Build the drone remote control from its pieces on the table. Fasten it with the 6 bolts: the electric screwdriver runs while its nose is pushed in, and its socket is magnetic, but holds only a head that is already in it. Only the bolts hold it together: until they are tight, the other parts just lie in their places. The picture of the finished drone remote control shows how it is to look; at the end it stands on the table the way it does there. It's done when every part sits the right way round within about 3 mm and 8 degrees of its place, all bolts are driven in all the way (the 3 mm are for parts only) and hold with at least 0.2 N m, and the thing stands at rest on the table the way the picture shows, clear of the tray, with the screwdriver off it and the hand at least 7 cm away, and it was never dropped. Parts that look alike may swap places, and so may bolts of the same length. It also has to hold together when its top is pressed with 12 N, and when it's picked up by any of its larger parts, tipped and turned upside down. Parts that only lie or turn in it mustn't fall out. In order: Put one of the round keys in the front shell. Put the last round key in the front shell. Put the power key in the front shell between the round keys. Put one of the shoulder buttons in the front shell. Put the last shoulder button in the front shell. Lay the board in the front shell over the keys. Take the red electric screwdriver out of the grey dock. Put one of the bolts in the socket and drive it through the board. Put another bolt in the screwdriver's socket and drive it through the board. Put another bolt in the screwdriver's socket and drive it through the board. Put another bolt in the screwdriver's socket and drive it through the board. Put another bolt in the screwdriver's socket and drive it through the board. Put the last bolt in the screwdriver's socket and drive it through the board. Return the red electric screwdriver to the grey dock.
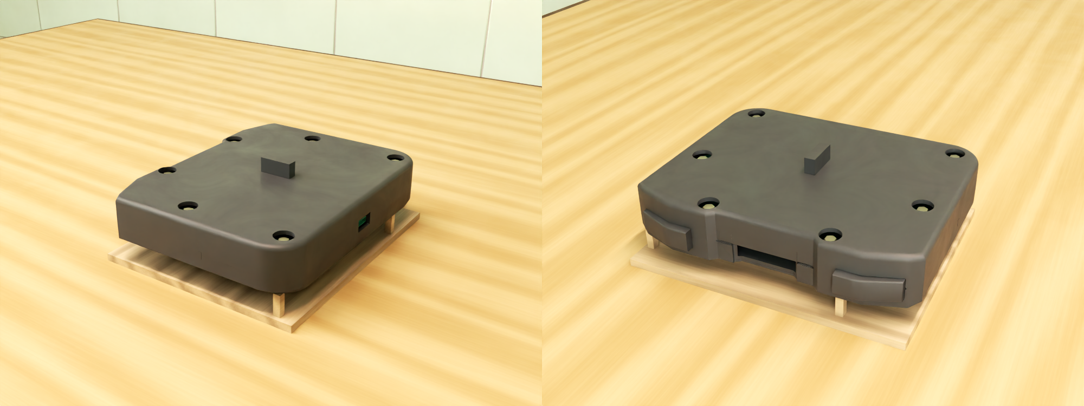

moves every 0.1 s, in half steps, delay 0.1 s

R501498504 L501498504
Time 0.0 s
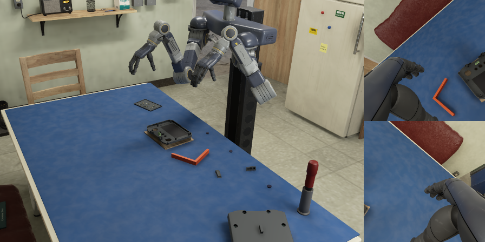C527 R452665715500600500414500448096t515488623i521606624m504606625r487607622l472604602e504681746 L526656658500600500586500552096t515512623i521394624m504394625r487393622l472396602e593662646

hold
hold
R500500502
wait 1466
Ri499500500m500496500
Ri497500500m500476497r500484501l500495502
Ri496500500m501450480r500456492l502471507
Ri495500500m502445456r502438465l506442491
Rm502466457r503453448l507442463
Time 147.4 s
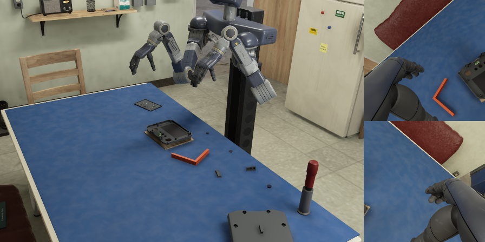C527 R452665715500600500414500448089t515488623i518605624m504579621r487587622l472595606e504681746 L526656658500600500586500552096t515512623i521394624m504394625r487393622l472396602e593662646

Rm501488474r502479458l505468455
Rm501497492l501493470
Rm500499495l500500490
Rr500500498l501500498
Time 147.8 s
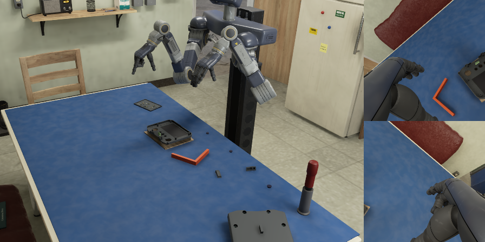C527 R452665715500600500414500448072t515488623i515605624m506544579r490540570l478539565e504681746 L526656658500600500586500552096t515512623i521394624m504394625r487393622l472396602e593662646

Rr500500498l501500498
Rr500500498
Rr500500498l500500498
Rl500500498
hold
Rr500501499
Rl500500499
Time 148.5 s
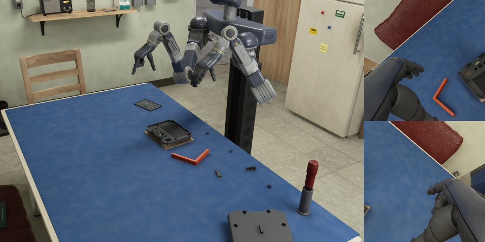C527 R452665715500600500414500448072t515488623i515605624m506544575r490540566l479539560e504681746 L526656658500600500586500552096t515512623i521394624m504394625r487393622l472396602e593662646

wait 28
R501500504501500504500
R499502504504500511500e511508502
R499504504507502517500e521514502
R499506504510502522500e527520505
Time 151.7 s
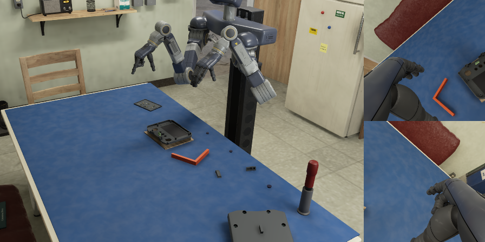C527 R452665715495600502414497448072t515488623i515605624m506544575r490540566l478539560e505682746 L526656658500600500586500552096t515512623i521394624m504394625r487393622l472396602e593662646

R495510505513502528500e534526508
R493512505516502532500
R493514503516500534500
R491514504516500534500
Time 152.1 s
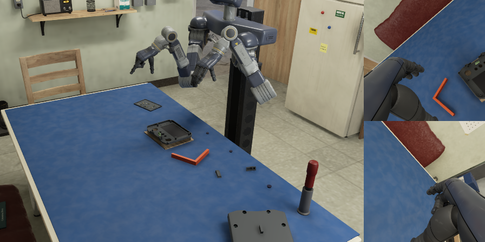C527 R450667716474596513416484449072t515488623i515605624m506544575r490540566l479539560e511688748 L526656657500600500586500552096t515512623i521394624m504394625r487393622l472396602e593662646

R491514506516500534500
R491516504516500534500
R491518504516500534500
R489518504516498534500
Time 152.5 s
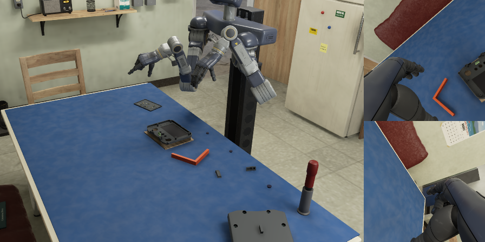C527 R447671716451584525422470446072t515488623i515605624m506544575r490540566l479539560e512697756 L526656658500600500586500552096t515512623i521394624m504394625r487393622l472396602e593662646

R487518505516496532500
R485520505516496532500
R481524506516494532500
R475528509516492532500
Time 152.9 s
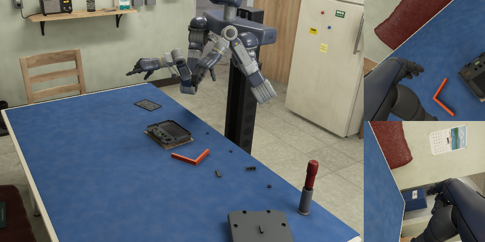C527 R442674717432565533432460439072t515488623i515605624m506544575r490540566l479539560e512705766 L526656658500600500586500552096t515512623i521394624m504394625r487393622l472396602e593662646

R471530507516488530500
R463534507513480526500
R461534507505476515500
R467528506494474503500
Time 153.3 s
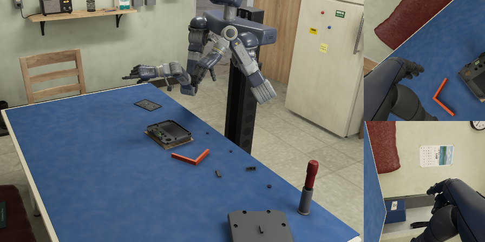C527 R434681718417547530448455427072t515488623i515605624m506544575r490540566l479539560e513713779 L526656657500600500586500552096t515512623i521394624m504394625r487393622l472396602e593662646

R472520505489476494500
R481514506488482492500
R489508504493490493500
hold
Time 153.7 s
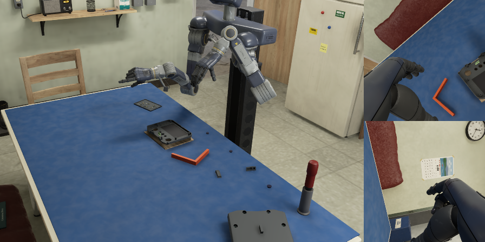C527 R429685718415551514458451423072t515488623i515605624m506544575r490540566l479539560e514715787 L526656658500600500586500552096t515512623i521394624m504394625r487393622l472396602e593662646

R499500504
hold
hold
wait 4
B499505500
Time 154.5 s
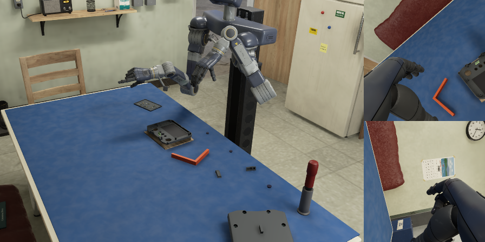C527 R429686718415552513458451423072t515488623i515605624m506544575r490540566l479539560e514716787 L526656658500600500586500552096t515512623i521394624m504394625r487393622l472396602e593662646

B498515500
B496526500
R507496495 B494536500
B493546500
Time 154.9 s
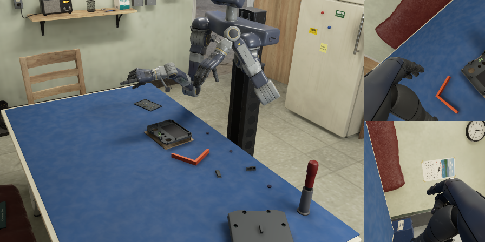C527 R433686713416552513458451424072t515488623i515605624m506544575r490540566l479539560e518716783 L530656652500600499586500552096t515512623i521394624m504394625r487393622l472396602e597662641

B492553500
B491557500
B491559500
B491559500
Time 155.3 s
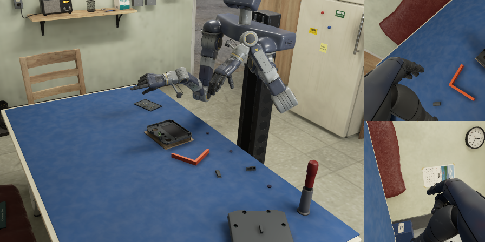C527 R449685694415552513458451423072t515488623i515605624m506544575r490540566l479539560e532715765 L546656633500600500586500552096t515512623i521394624m504394625r487393622l472396602e612662624

B491557500
B491553500
B493547500
B494539500
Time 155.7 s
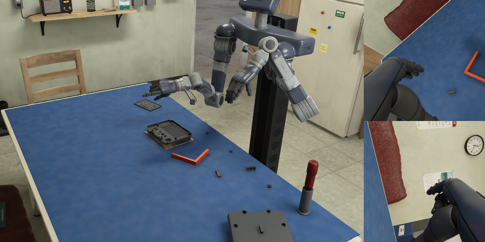C527 R465685675415552513458451423072t515488623i515605624m506544575r490540566l479539560e548715746 L562656614500600500586500552096t515512623i521394624m504394625r487393622l472396602e628662604

B495530500
B497519500
hold
hold
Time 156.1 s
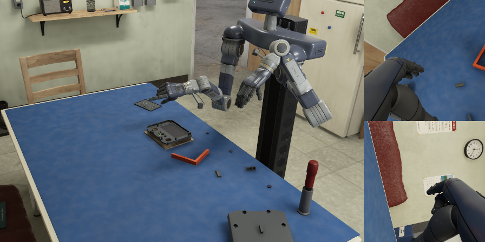C527 R473685666415552513458451423072t515488623i515605624m506544575r490540566l479539560e557716735 L570656605500600500586500552096t515512623i521394624m504394625r487393622l472396602e636662593

hold
hold
hold
L506500497
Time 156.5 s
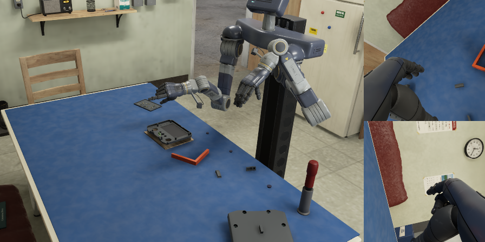C527 R472686667416552513458451424072t515488623i515605624m506544575r490540566l479539560e557716735 L569656606500600500586500552096t515512623i521394624m504394625r487393622l472396602e636662594

hold
hold
hold
hold
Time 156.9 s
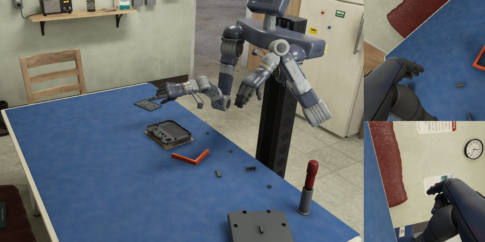C527 R472685666415552513458451423072t515488623i515605624m506544575r490540566l479539560e557715735 L569656605500600500586500552096t515512623i521394624m504394625r487393622l472396602e637662594

hold
hold
hold
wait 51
R508502500500496498500t500508502i500486502
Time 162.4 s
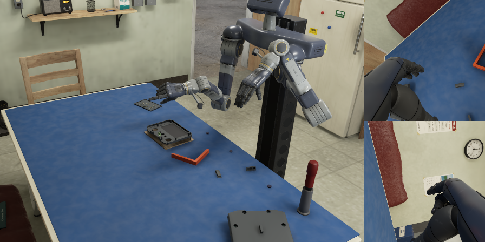C527 R472685666415552513458451423072t515488623i515605624m506544575r490540566l479539560e557715735 L569656605500600500586500552096t515512623i521394624m504394625r487393622l472396602e637662594

R520508500501490494500t500512501i500483498
R533514500502486489500t500511501i500485496
R540520499501480486500t500510499i500488486
R550526495501476482500t500509493i501488485
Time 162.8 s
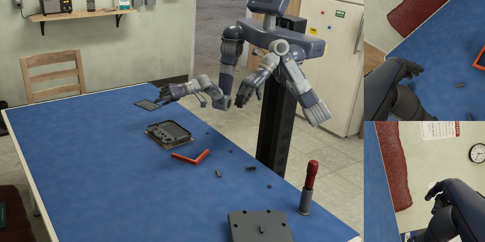C527 R477688665418556507462454420050t515500625i515587621m506544575r490540566l479539560e558716737 L569656605500600500586500552096t515512623i521394624m504394625r487393622l472396602e637662594

R555530492502472479500t500512486i501490488
R563532490504470479500t500511484i501490496
R565532490506470479500t501511488i501490499
R565532488506470479500t501512494i500495500
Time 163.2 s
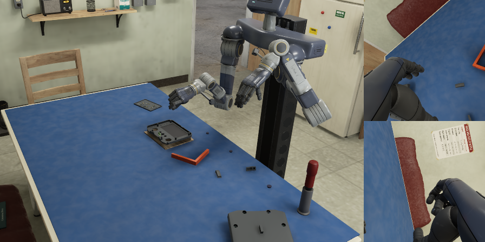C527 R490695662427568492474461412028t516514610i517572608m506544575r490540566l479539560e561718743 L569656605500600500586500552096t515512623i521394624m504394625r487393622l472396602e637662594

R565534488507472480500t501510498i501495500
R565532486508472480500t500506500i500499500
R568534485508470478500t500501499i501494498m500500498r500500499l500500499
R569534487508470478500t501510496i503486493m500500497r500500497l501500497
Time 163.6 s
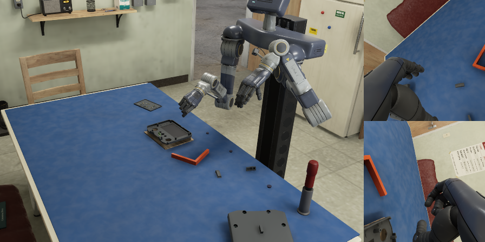C527 R505703658442579481489469405015t517525607i517567608m506544574r490540566l478539560e563718746 L569656605500600500586500552096t515512623i521394624m504394625r487393622l472396602e637662594

R567536489510472480500t502518492i504479489m500500497
R567534487512472479500i503485493m500500497r500500497l501501497
R573532486512472479500t500495502i498511506m500500502r500500502l500500502
R577534486512474479500m500500502r500500502l500500502
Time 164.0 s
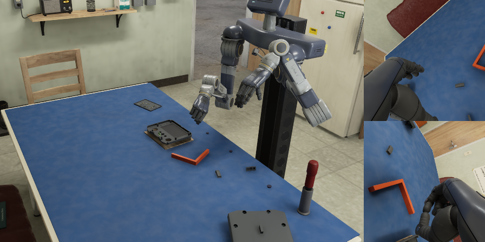C527 R521712655459589478506478403000t518538602i520551601m506544571r490540563l479539556e563718747 L569656605500600500586500552096t515512623i521394624m504394625r487393622l472396602e637662594

R578538483514474479500t500491505i498513506
R578540483516474479500m500500502r500500502l500500501
R582542483516476479500t500499501r500500501
R582544483516478477500m500500501
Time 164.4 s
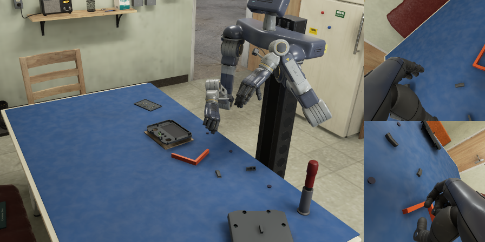C527 R539720651478596482522487403010t518529606i518565608m506543574r490540566l479539559e562718744 L569656605500600500586500552096t515512623i521394624m504394625r487393622l472396602e637662594

R578542481518478476500
R568540481517482481500
R559538479513486483500
R546538485512490486500
